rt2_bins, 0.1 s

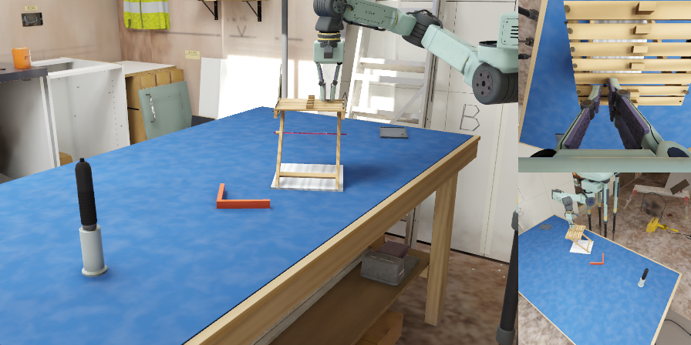R 658 135 225, 0 -1 -100, 89 46 0, 12. Base. Camera -122 1554 529, 56 -77 -32, -81 -58 -1

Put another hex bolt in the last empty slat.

0 128 128 127 128 128 128 229 128 128 128
